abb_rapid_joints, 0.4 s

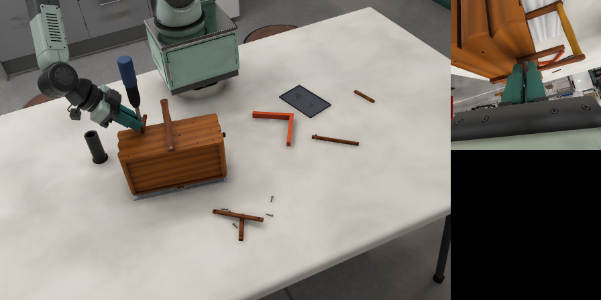R joints 83 56 45 101 -3 59 -114, 336 -276 188, 13 65 -75, -95 29 8, 10. Camera 1240 -337 920, -67 22 -70, 39 92 -8
MoveAbsJ [83.0,56.4,45.1,101.1,-3.5,58.9,-114.3], vmax, fine, tool0;
g_MoveTo 10.0;

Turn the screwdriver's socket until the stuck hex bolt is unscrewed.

MoveAbsJ [77.8,59.9,45.6,93.3,-9.5,70.0,-121.5], vmax, fine, tool0;
g_MoveTo 0.0;
